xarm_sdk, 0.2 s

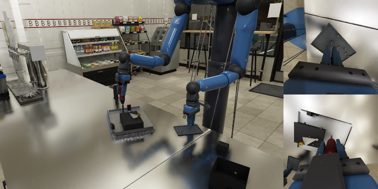R 602 -263 185, 19 0 -98, 0 -100 0, 36. L 389 122 39, 0 0 -100, 100 1 0, 9. Base. Camera 1241 693 597, -61 -72 -35, -76 65 -3
right.set_servo_cartesian([602.5, -263.3, 185.0, -179.9, -11.1, -0.1])
right.set_gripper_position(327)
left.set_servo_cartesian([388.8, 122.3, 38.6, -179.8, -0.1, 90.5])
left.set_gripper_position(82)
base.move(0.0, 0.0, 0.0)

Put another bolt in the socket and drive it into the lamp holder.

right.set_servo_cartesian([602.4, -263.3, 185.0, -179.9, -11.1, -0.1])
right.set_gripper_position(4)
left.set_servo_cartesian([388.7, 122.3, 38.6, -179.8, -0.1, 90.5])
left.set_gripper_position(88)
